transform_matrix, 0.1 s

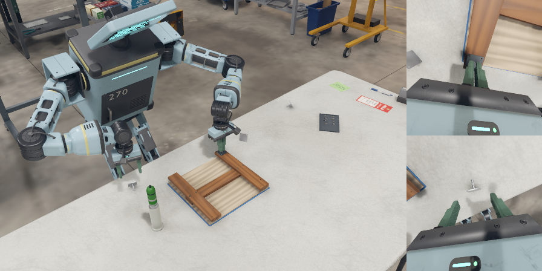R 395 -184 79, 0 0 -100, -31 -95 0, 70. L 504 219 61, 0 0 -100, -3 -100 0, 5. Base. Camera 1515 -615 1122, -65 47 -60, 61 79 -4
right matrix: 0.951 -0.309 -0.001 0.395 -0.309 -0.951 0.001 -0.184 -0.002 -0.001 -1.000 0.079; gripper: 0.070
left matrix: 1.000 -0.025 -0.001 0.504 -0.025 -1.000 0.000 0.219 -0.001 0.000 -1.000 0.061; gripper: 0.005
base: 0.000 0.000 0.000

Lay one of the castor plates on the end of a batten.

right matrix: 0.951 -0.309 -0.002 0.395 -0.309 -0.951 0.002 -0.184 -0.002 -0.001 -1.000 0.080
left matrix: 1.000 -0.026 -0.001 0.505 -0.026 -1.000 0.001 0.218 -0.001 -0.001 -1.000 0.057; gripper: 0.000
